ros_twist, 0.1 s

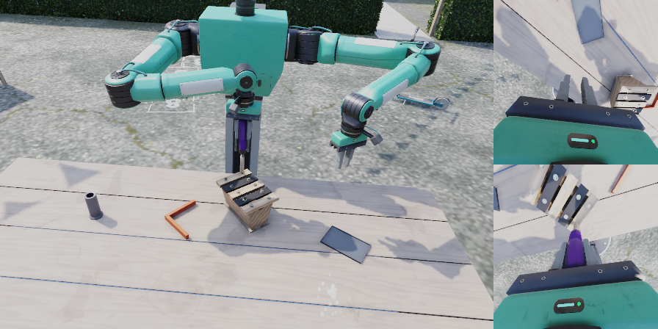R 406 33 1050, 0 1 -100, -8 -100 -1, 29. L 481 372 1012, -1 0 -100, 50 -86 0, 22. Base. Camera 1412 95 1659, -81 -4 -59, -7 100 4

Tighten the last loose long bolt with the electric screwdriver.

right_twist: {linear: {x: 0.000, y: 0.000, z: 0.000}, angular: {x: 0.00, y: 0.00, z: 0.00}}
right_gripper: {position: 0.000}
left_twist: {linear: {x: 0.000, y: 0.000, z: 0.000}, angular: {x: 0.00, y: 0.00, z: 0.00}}
left_gripper: {position: 0.023}
cmd_vel: {linear: {x: 0.000, y: 0.000}, angular: {z: 0.00}}
